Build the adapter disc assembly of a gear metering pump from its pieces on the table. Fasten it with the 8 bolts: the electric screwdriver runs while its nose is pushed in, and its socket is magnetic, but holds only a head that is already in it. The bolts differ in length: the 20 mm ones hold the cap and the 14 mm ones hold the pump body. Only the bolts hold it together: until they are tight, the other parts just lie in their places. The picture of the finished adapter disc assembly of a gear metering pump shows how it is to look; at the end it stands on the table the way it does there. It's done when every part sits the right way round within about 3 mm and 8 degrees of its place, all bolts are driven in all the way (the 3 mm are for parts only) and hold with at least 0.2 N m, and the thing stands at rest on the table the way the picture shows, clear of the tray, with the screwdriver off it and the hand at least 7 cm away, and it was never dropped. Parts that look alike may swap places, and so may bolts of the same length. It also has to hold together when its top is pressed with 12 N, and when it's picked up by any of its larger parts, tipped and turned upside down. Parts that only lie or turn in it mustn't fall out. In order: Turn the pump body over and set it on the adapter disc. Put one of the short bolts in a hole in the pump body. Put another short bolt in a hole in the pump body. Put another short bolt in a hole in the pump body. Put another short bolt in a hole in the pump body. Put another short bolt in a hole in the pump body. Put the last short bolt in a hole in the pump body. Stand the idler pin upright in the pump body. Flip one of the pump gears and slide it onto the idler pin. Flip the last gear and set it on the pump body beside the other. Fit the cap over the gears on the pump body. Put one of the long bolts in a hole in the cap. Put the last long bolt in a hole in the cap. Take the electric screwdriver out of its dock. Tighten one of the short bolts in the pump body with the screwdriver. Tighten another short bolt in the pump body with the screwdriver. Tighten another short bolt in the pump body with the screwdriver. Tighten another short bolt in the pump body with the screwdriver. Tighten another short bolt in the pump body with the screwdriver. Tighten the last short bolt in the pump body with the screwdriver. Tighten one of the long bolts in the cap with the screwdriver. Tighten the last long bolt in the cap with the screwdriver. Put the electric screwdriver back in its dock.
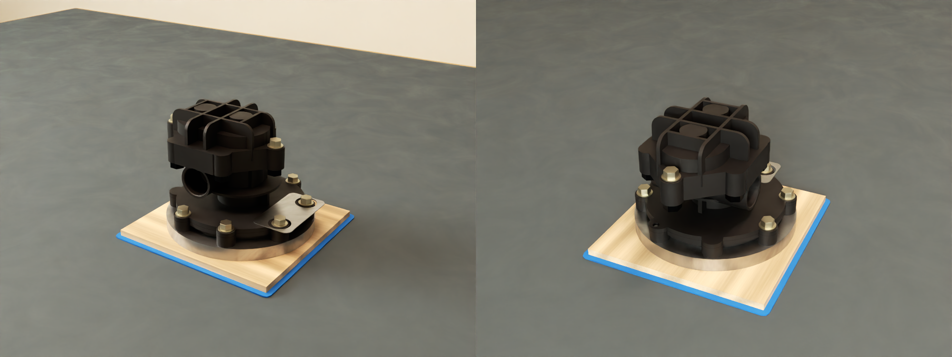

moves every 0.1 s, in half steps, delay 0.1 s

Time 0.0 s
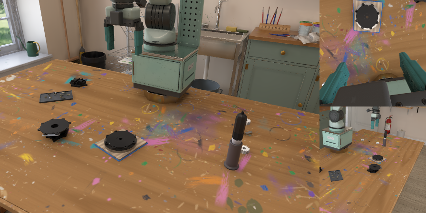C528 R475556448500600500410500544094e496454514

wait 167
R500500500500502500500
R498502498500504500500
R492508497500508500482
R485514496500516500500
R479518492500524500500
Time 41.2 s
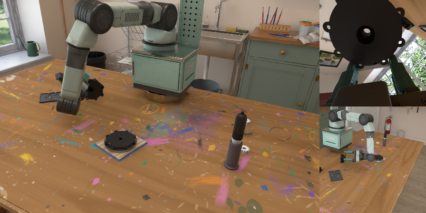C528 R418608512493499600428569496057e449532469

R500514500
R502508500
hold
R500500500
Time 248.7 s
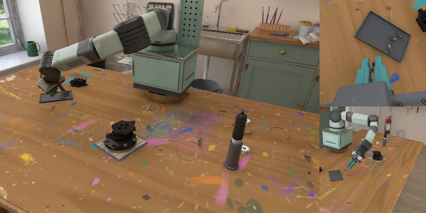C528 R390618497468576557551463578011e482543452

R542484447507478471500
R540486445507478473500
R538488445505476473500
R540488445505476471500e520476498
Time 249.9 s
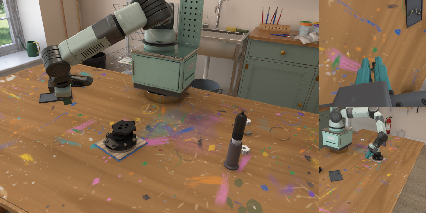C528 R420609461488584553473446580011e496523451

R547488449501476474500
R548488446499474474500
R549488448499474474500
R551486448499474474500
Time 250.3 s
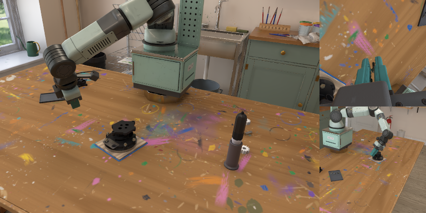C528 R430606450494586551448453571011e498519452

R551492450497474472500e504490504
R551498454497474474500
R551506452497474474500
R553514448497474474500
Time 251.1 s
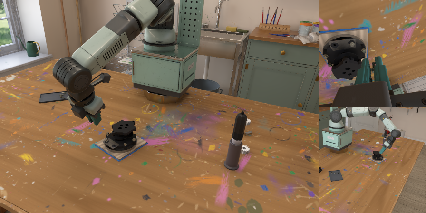C528 R453610427508587548411484543011e498520452

R550536456493476477500
R547534467494478481500e501532494
R538534478494484485500
R529534489497488488500
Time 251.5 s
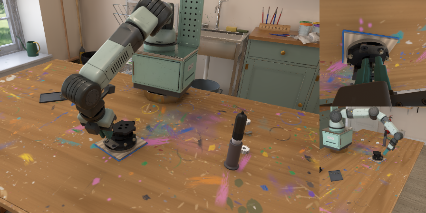C528 R463617419513587547404500528011e497527451

R518532498
R509528505498498498500
R503518506
R500510502
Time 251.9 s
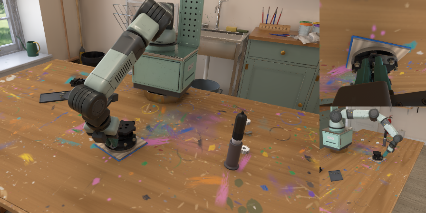C528 R467625419515588546403506522011e497531450

hold
hold
R500500500
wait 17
R500504500
R500506500
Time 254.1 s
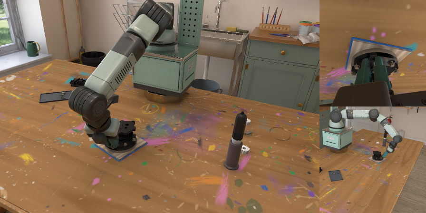C528 R467626419515588546403505522011e497532450

R498506500
R498506500
R500506500502500500500
hold
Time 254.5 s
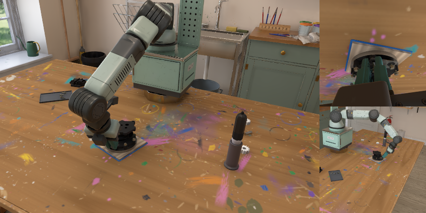C528 R467627419515588546403505522011e497533450

R500502498
hold
R502500498
R502500500
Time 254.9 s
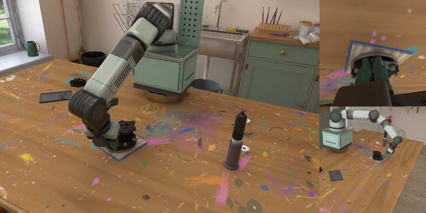C528 R467628418515587546403505522011e496534450

R502500502
R500500504
R498500502
hold
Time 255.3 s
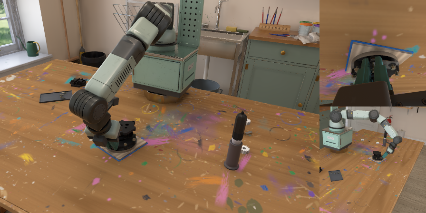C528 R468628419515587546403505522011e497533450

R496500500
hold
R500500498
hold
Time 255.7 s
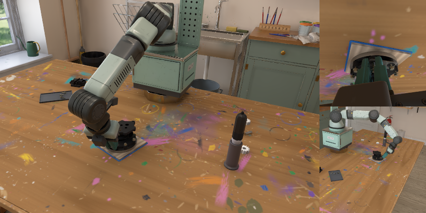C528 R467628419515587546403505522011e496534450

hold
R502502502
R502502500
R500502500
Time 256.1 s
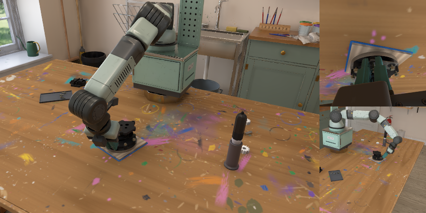C528 R467628419515587546403505522011e496534450

R500504500
hold
hold
hold
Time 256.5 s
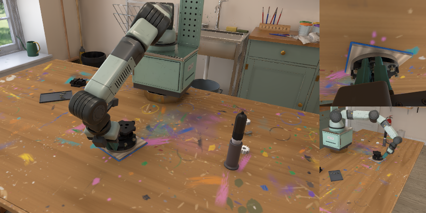C528 R467628419515587546403505522011e496534450

hold
hold
R500500500500500500514
R500500500500500500505
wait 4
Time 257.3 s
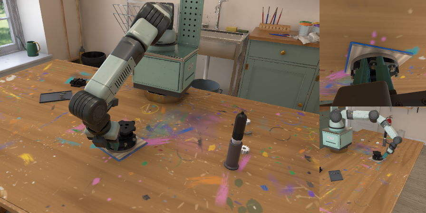C528 R467628419515587546403505522016e496534450

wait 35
R500498500
R502494498
R500486496
R495474492500500500505
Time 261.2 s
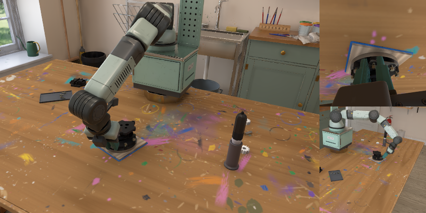C528 R467628419515587546403505522016e496534450

R487462495
R480450504500502498500
R467444514502504498500e489466505
R454440525504506498500
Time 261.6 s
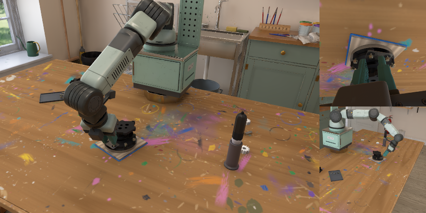C528 R465620418516587546403506523021e495529450

R448444538504506498500
R443448550504508500500
R442460557506508499500
R438472559506508497500
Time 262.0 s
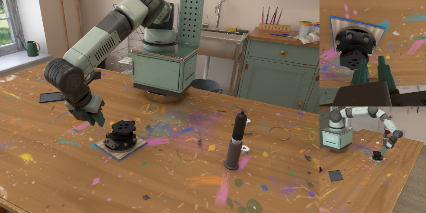C528 R454607426519586547404506528021e490520453

R433482566506510497500e461486512
R433492568506510497500
R431498572506510497500
R430502576506510499500
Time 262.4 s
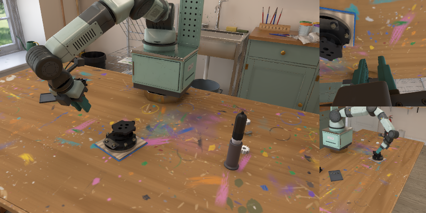C528 R440603440524584549406507535021e482516456

R432502576506510499500e453508515
R432502580508510497500
R433502582508510497500
R435502582506510499500
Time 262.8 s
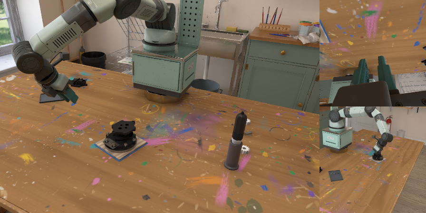C528 R424603456530581551410507542021e471517459

R440502581506508499500
R445502583508508497500e454514521
R447502586508510497500
R449502586506510499500
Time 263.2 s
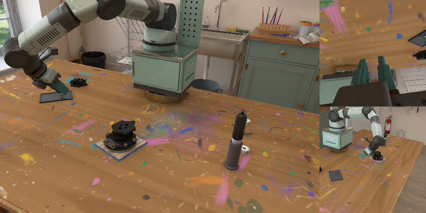C528 R411604475535578552413506549021e459519465

R449506586508508499500
R451510586508508499500
R454518579508508499500e451534532
R452526576508508499500
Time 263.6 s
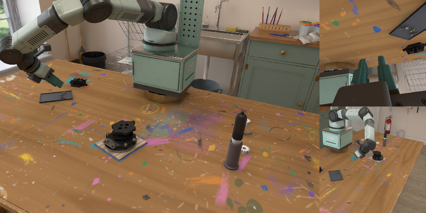C528 R399605494539575554417504555021e447522472

R456538571506508499500
R459546567506508499500
R460552559506506499500
R465554548504504500500
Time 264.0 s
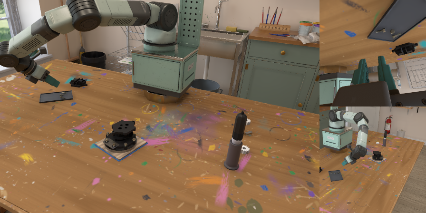C528 R389613510544571555421502561021e436533481

R472550537502504500500
R477542527502502500500
R485530514
R495518507
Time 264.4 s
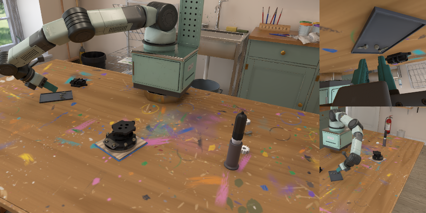C528 R383624518546569555422501563021e428545490

R498508502
hold
hold
hold
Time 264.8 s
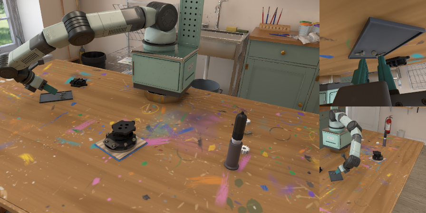C528 R382626519546570556422501563021e427548492

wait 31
R502502502
R507502505502500500500
R511502513504500498495
R517502524506500495500e507506491
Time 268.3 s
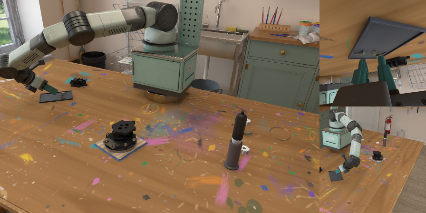C528 R382626520545569556422500563021e428547491

R519506530508500495500
R519512530508498495500
R517516524506498495500
R511518513504500496500
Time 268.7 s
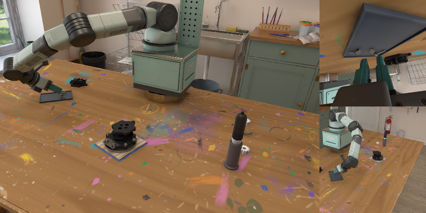C528 R386628526548565559422500563016e429549489

R507516507
R502512502
R500510500
hold
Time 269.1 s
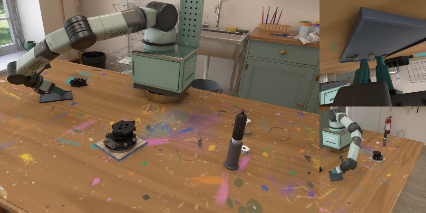C528 R388631527549563560422500562016e429551490

R500502500
hold
R500500500500500500484
hold
hold
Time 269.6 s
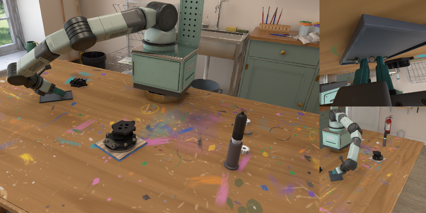C528 R388632527549563560422500563016e429552490

hold
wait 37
R500498500
R500494500
R506488495498498500500
